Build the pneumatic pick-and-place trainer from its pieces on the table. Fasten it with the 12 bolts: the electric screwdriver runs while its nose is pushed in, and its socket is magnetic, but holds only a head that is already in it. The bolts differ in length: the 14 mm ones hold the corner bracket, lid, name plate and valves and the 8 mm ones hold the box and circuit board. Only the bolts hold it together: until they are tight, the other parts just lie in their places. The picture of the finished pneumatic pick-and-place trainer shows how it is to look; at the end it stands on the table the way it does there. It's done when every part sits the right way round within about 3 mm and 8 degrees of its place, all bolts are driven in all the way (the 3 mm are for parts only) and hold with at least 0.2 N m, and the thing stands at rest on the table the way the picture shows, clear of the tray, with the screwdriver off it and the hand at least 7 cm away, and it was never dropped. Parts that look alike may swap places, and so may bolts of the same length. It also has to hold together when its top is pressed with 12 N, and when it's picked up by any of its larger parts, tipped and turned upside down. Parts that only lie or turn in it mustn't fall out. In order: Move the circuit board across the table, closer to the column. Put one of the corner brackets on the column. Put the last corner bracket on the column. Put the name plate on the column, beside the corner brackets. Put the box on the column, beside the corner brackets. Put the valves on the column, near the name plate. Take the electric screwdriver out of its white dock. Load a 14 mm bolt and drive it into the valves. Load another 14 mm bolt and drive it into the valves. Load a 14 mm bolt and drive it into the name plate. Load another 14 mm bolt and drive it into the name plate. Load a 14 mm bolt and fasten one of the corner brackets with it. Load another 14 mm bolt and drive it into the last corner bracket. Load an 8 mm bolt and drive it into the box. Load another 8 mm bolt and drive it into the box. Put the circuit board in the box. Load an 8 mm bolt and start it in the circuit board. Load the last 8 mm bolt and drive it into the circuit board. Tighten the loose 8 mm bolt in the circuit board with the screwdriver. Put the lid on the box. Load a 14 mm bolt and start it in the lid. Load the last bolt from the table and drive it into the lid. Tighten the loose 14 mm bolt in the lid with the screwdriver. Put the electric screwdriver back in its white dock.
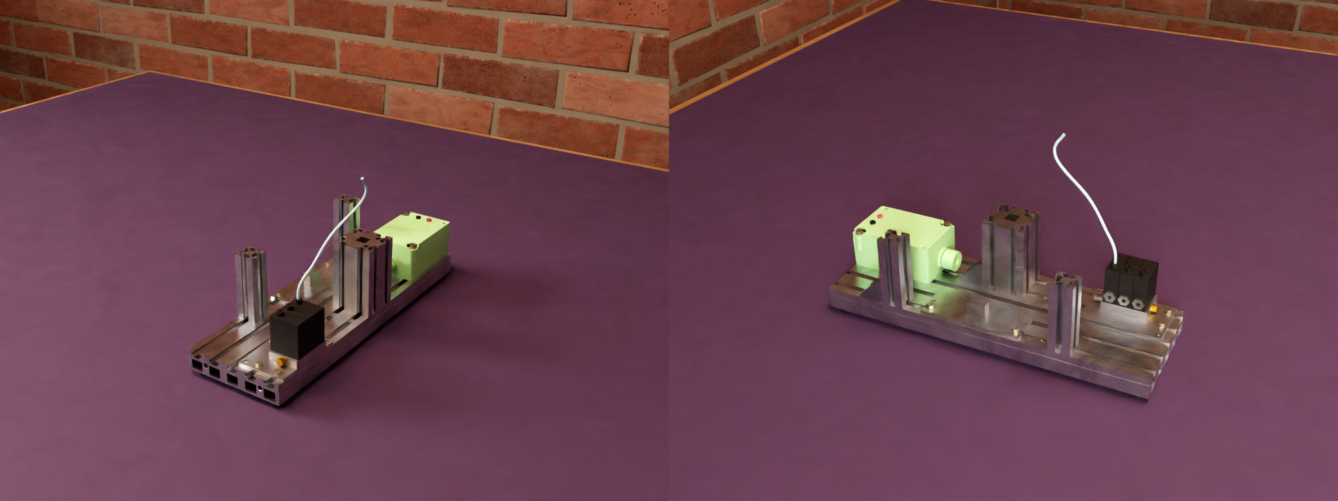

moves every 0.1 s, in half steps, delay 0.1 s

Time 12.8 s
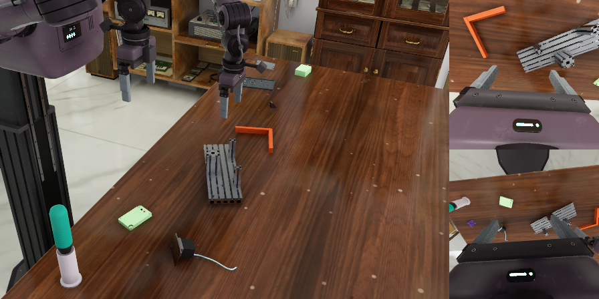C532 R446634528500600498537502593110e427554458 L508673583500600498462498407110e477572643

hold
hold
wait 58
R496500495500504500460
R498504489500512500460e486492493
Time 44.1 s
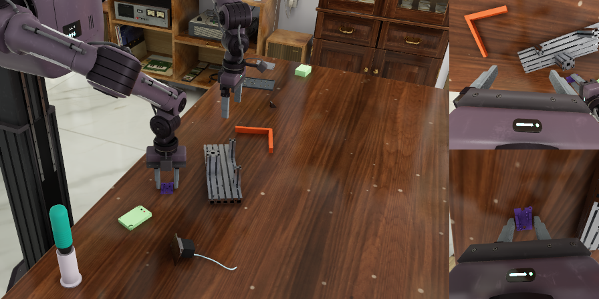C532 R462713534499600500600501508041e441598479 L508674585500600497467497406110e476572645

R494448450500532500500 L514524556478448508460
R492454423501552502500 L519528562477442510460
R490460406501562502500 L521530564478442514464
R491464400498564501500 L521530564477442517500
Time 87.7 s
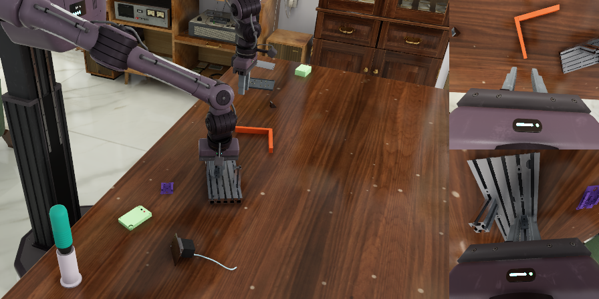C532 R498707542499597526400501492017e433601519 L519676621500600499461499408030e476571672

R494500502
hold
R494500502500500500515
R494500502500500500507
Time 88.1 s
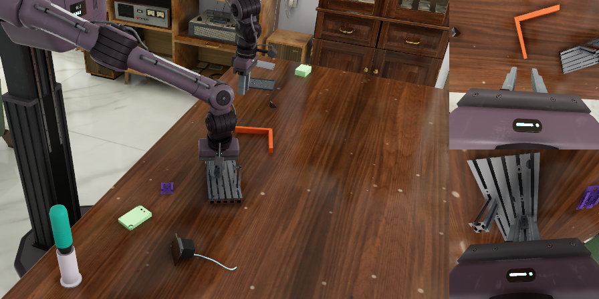C532 R498707542499597526400501492017e433601519 L519676621500600499461499408030e476571672

hold
hold
R496494498 L497498503500496497505
R495484494 L499500508499488496500
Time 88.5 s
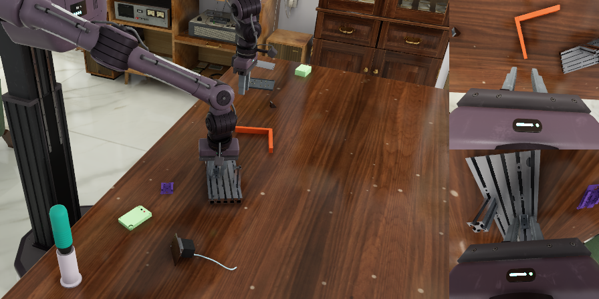C532 R498707543499597526400501491024e433601519 L519677622500600499462499408030e476571672

R495466491 L503504519499474493500
R498444489 L507510533498458489500
R497428490 L511512543495446485497
R491426489500496500500 L513514549493438482500
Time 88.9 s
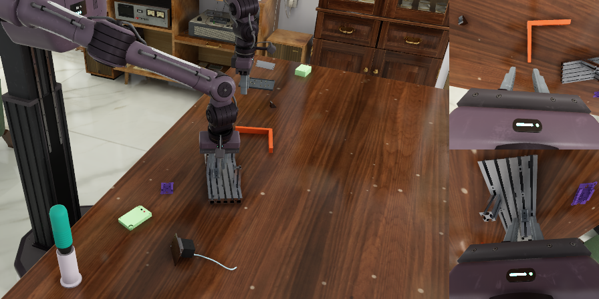C532 R498698541499597526400501492024e433596514 L521678627507600498486499401035e474573677

R477436480497490497500 L515514551490434482500e473530552
R459448461495478494500 L516514552487432482507
R442460444493468492500 L515514551484434482500
R433474434493462492500 L513514549483436483500
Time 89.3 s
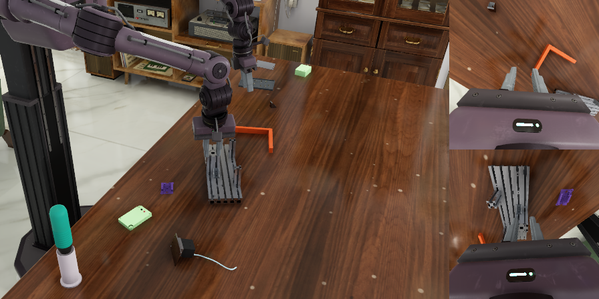C532 R492685535500597523402504479024e429586503 L525682639521598497535489407032e468578689

R430484428492460491500e456462443 L513514549480436483500
R430488428491460492500 L515516551477436483500e467516536
R430488431489458493500e454466455 L516516552474436482500
R429488432490458495500 L514514554473438484500
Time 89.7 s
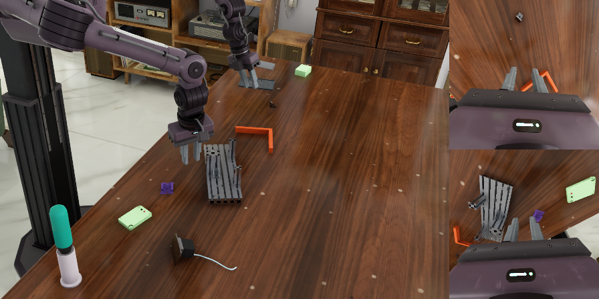C532 R480681521500599517412508454024e417577488 L528685648534594495569472433032e460581699

R431482432492458494500 L517506551470440484500
R427488431490458495500e441486461 L515510551469440485500
R429488429490458498500 L513512549467440486500e477504517
R432486430490460498500e437496467 L515512551466442485500
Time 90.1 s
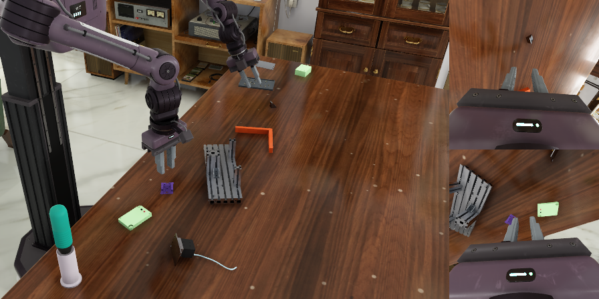C532 R462679504500600508435506424024e404571478 L533689662549587494586451487032e451585706

R438488434492462497500e433508468 L516512552463444484500
R443494443492468499500 L512514553459446485500
R461492457494476500500e459508485 L513510552457448484500
R474494472497484500500 L516512555457448487500
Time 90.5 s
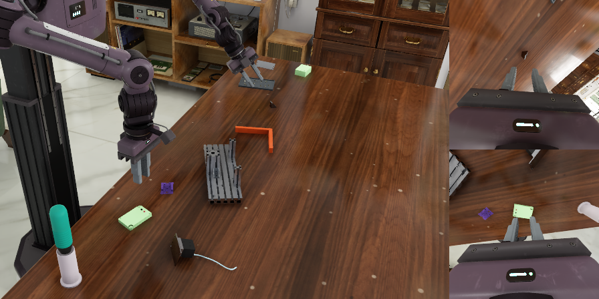C532 R450676491500600502457502410024e389571471 L537691674561579493575446539032e446586710

R483498486497490500500 L515512551454450487500e502504499
R493498495e499506498 L514510554453450485500
L512512553451452486500
R497500497 L512512551449456486500
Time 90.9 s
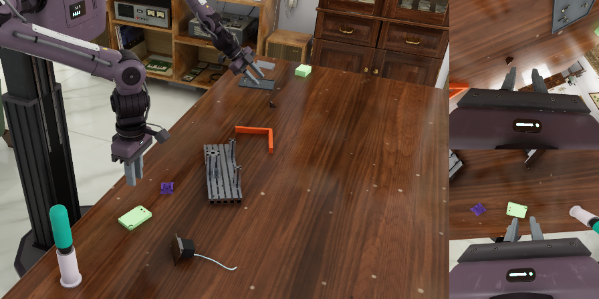C532 R447676488500600501463501407024e384572469 L540694686572569492546461580032e444587711

L511510546450460488500
R497500500 L510508539457466490500
L508506530467474492500
L503504519476484494500
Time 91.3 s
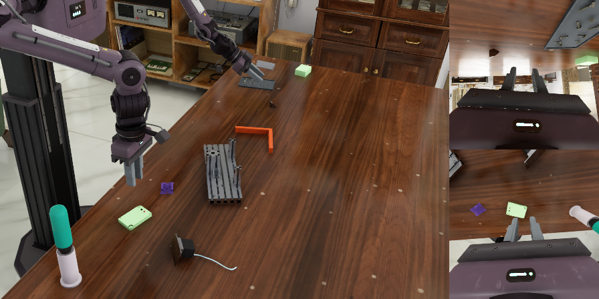C532 R447676488500600501463501407024e384573469 L543697696580560491518491598032e446591709

L499500508486490496500
L498498504
hold
hold
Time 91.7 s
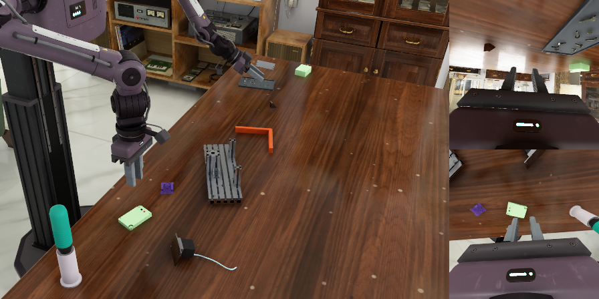C532 R447676488500600501463501407024e384573469 L544697698581557491512499599032e447593708

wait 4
B505497500
B515490500
B526483500
R502506490501500502500 B535477501
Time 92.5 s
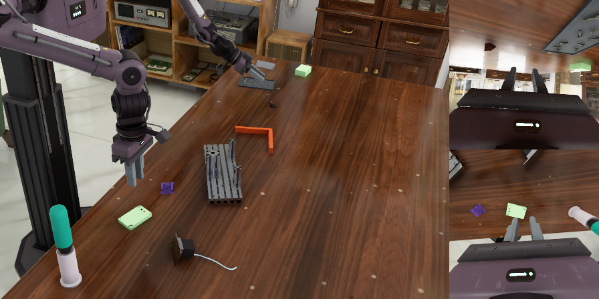C532 R448675487501600500463500407024e386573467 L545697696582557491512499599032e449593705

B540474501
B541473500
R497496503 B538475500
B531479500
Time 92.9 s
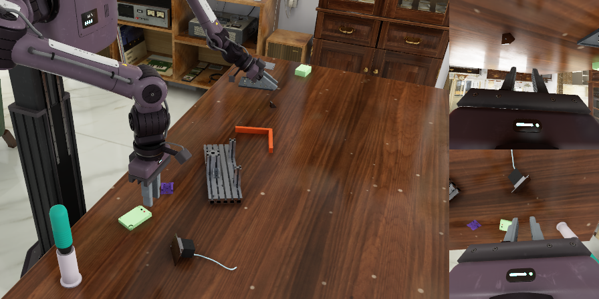C532 R461677468499600501463501407024e398573450 L558697678581558491512499599032e460593689

B521486500
B510494500
hold
hold
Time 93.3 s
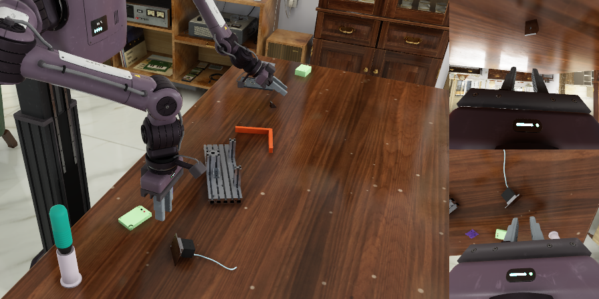C532 R468676458500600501463501407024e404573440 L564697668581558491512498599032e467593680

hold
hold
hold
hold
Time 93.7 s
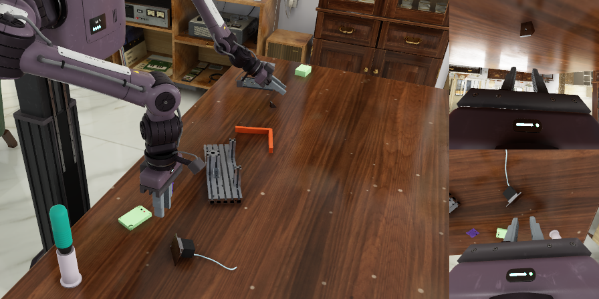C532 R468675460500600501463500407024e404573441 L563697670581557491512499599032e467593680

hold
hold
hold
hold
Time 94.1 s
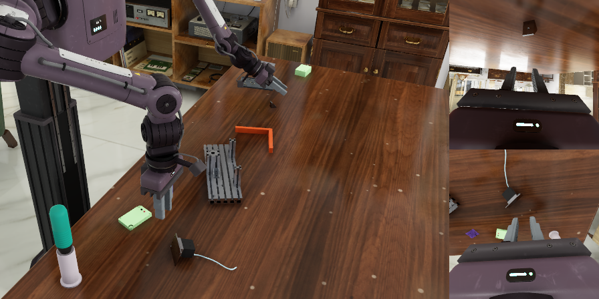C532 R468676460500600501463501407024e404573441 L564697669581557491512499599032e467593680

hold
hold
hold
hold
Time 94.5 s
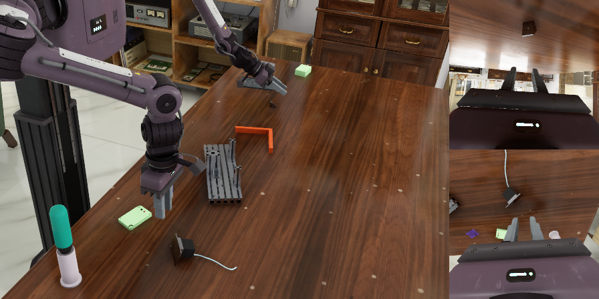C532 R468676460500600501463501407024e404573441 L564697669581557491512499599032e467593680

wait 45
L499496498
L497492497501500507500
L496486498503500519500
L494478500503498529500
L494476500503498531500
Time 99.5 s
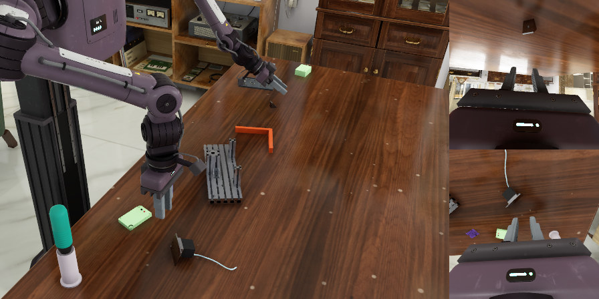C532 R468676460500600501463501407024e404573441 L564696669577563492512499599032e466591681

L504494505503492521500
L520518511502482506500
L541542520503474485500
L552556524502472469500
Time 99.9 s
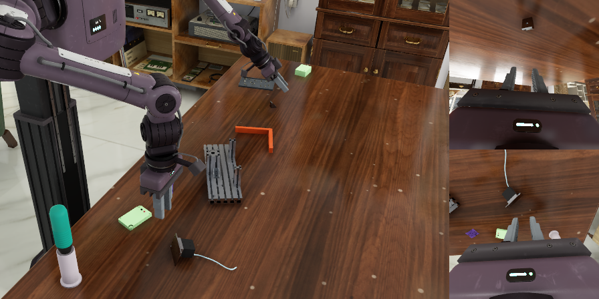C532 R468676460500600501463501407024e404573441 L566696671568574498505498600032e466589680

L549556521501476470500
L544544515500484476500
L532524510500492484500
L518510503
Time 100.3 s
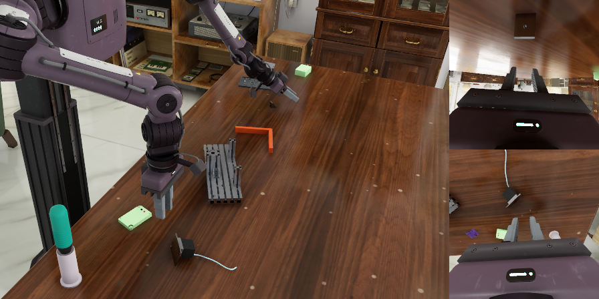C532 R468676460500600501463501407024e404573441 L577708676580559511487498599032e476605668

L508502501
hold
hold
hold
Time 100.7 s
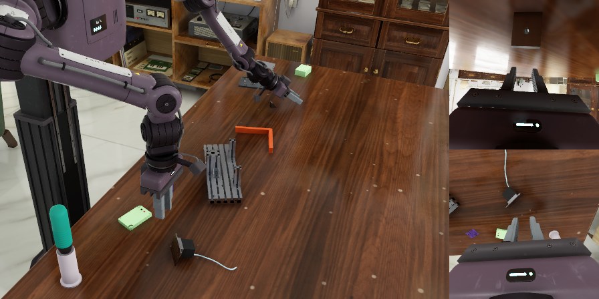C532 R468676460500600501463501407024e404573441 L580710676581557512486499599032e477609665

hold
hold
hold
L497496500
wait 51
L496496498500500503500
L487496498498498510500
L475496495494498524500
L458496491491496539500
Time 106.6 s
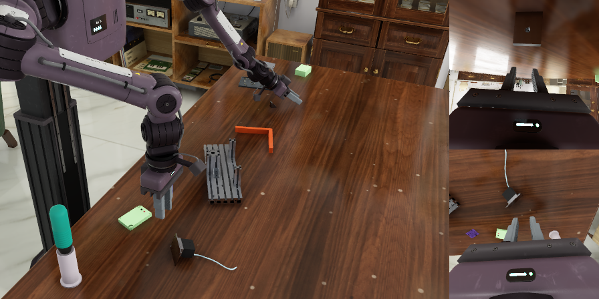C532 R468676460500600501463501407024e404573441 L579709676579560512485499599032e477607666

L443494489488494550500e504446517
L433492486485494560500
L429492487487492564500
L426492487488490566500
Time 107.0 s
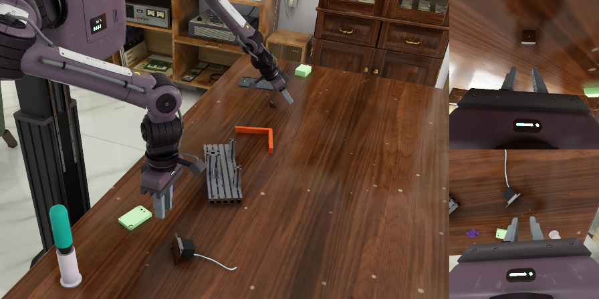C532 R468676460500600501463501407024e405572441 L568709674553585508482502598032e477596671

L430492486490490562500
L440494488490492553500
L456502488494494539500
L474516491497496524500
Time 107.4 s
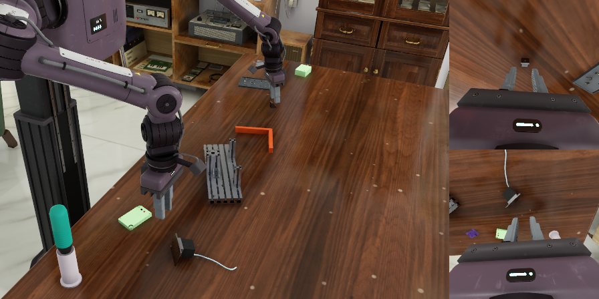C532 R468676460500600501463501407024e405572441 L554708672510599502475500597032e484595663

L486524496
L492522499500500503500
L494516500e509518477
L497510500
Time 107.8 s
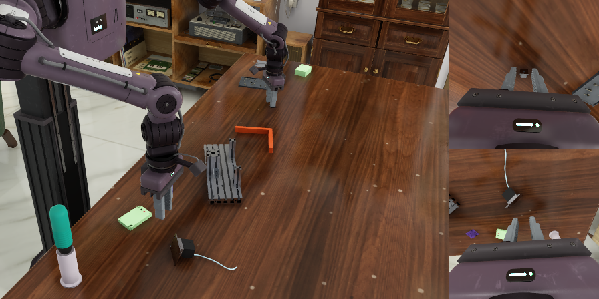C532 R468676460500600501463501407024e404572441 L551713671499600501473499596032e488601655

L499504498
L496500498
L494498500500500500468
hold
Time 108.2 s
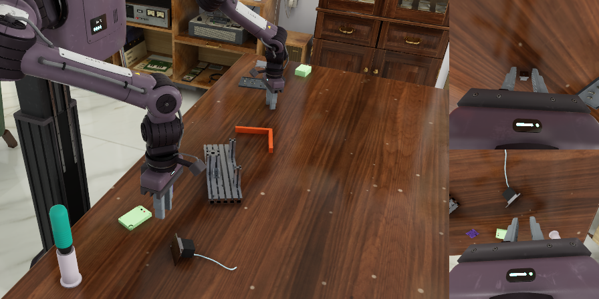C532 R468676460500600501463501407024e404572441 L551715670499600501474499596032e489603653

hold
hold
hold
hold
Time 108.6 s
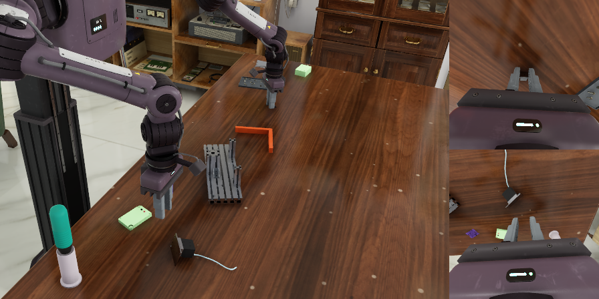C532 R468676460500600501463501407024e404572441 L551715671499600501473499596017e489603653

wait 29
R498498501500498500506 L496494498
R503492510502490499500 L497482500
R511484525506480498500 L496468498
R523474551510464494500 L492454488497504500500
